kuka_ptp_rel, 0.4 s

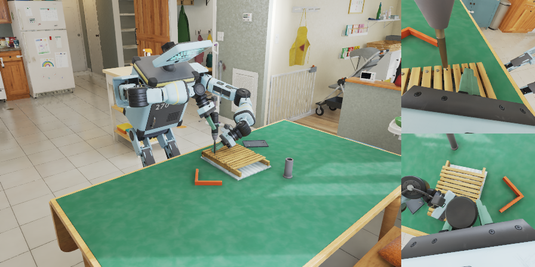R joints 128 21 -93 105 -109 72 -117, 550 2 223, 47 22 -85, 42 -91 -1, 36. L joints 103 30 -97 76 -37 59 -93, 505 29 60, -32 -79 -53, -92 39 -1, 0. Torso joints 384. Base. Camera 1716 -1017 804, -73 57 -37, 62 78 0

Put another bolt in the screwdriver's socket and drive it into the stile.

R: GRIP(26.4)
